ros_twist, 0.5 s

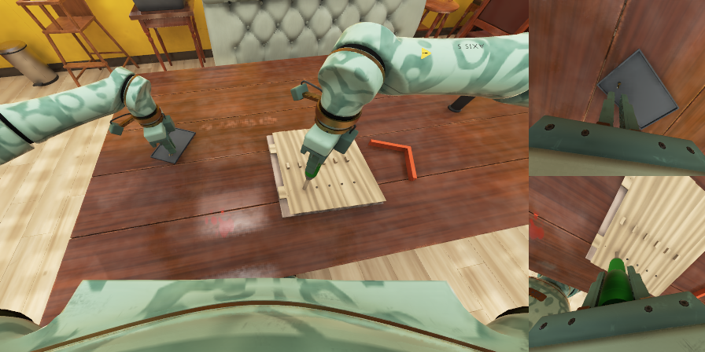R 407 -118 162, -1 -1 -100, 79 -61 0, 37. L 550 310 37, 0 0 -100, 94 35 0, 10. Base. Head 0 60. Camera 175 0 498, 50 0 -87, 0 -100 0

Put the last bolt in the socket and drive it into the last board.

right_twist: {linear: {x: 0.000, y: 0.000, z: -0.001}, angular: {x: 0.00, y: 0.00, z: 0.00}}
right_gripper: {position: 0.020}
left_twist: {linear: {x: 0.000, y: 0.000, z: 0.000}, angular: {x: 0.00, y: 0.00, z: 0.00}}
left_gripper: {position: 0.010}
cmd_vel: {linear: {x: 0.000, y: 0.000}, angular: {z: 0.000}}
head: {pan: 0.00, tilt: 0.00}
